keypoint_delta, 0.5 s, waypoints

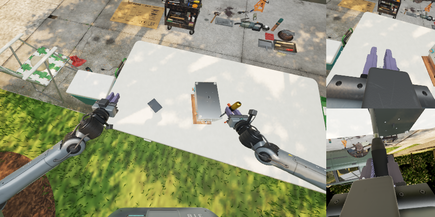R 389 669 252, 2 53 85, -100 0 3, 30. L -246 571 291, 17 42 89, 98 0 -18, 18. Base. Head 0 69. Camera 1758, 0 93 36, 100 0 0

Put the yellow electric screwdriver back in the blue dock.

R501506500470500500530500499 L499500500501501499501501499 B500500501 E500500
